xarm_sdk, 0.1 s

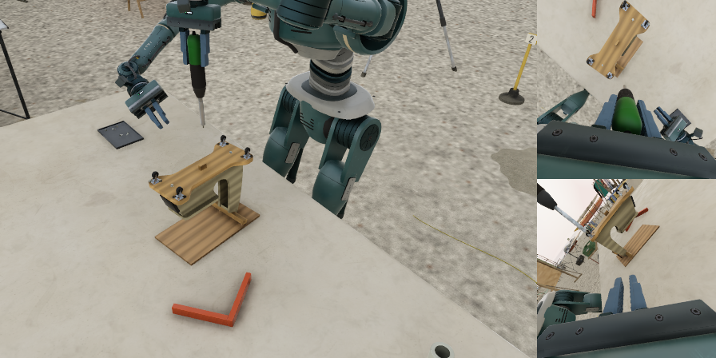R 433 -180 141, 1 93 -37, 85 -20 -49, 12. L 412 21 387, 11 8 -99, 56 -83 -1, 34. Base. Camera 899 927 800, -49 -64 -60, -79 61 0
right.set_servo_cartesian([432.7, -179.9, 141.1, -127.0, -52.4, 30.1])
right.set_gripper_position(92)
left.set_servo_cartesian([412.4, 21.0, 386.8, -179.6, -7.8, 34.1])
left.set_gripper_position(260)
base.move(0.0, 0.0, 0.0)

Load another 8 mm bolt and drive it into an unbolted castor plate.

right.set_servo_cartesian([442.9, -229.9, 124.2, -132.4, -31.9, 24.8])
left.set_servo_cartesian([406.7, 59.8, 395.0, -179.4, -7.7, 34.2])
left.set_gripper_position(0)
base.move(0.0, 0.1, 0.0)
